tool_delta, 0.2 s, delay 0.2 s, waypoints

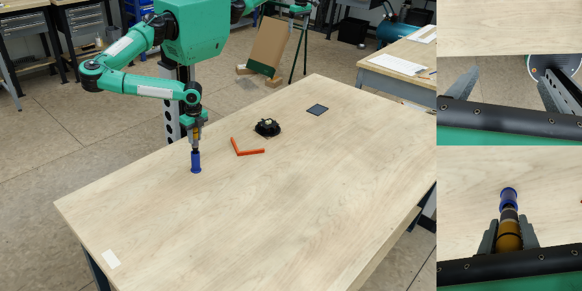R -93 794 1142, 1 100 -1, 73 0 68, 31. L 424 553 1825, 0 100 0, -85 0 -52, 92. Base. Camera 960, 0 59 81, 100 0 0

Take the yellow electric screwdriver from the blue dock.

R500501473500500501490 L500500500 B500499500
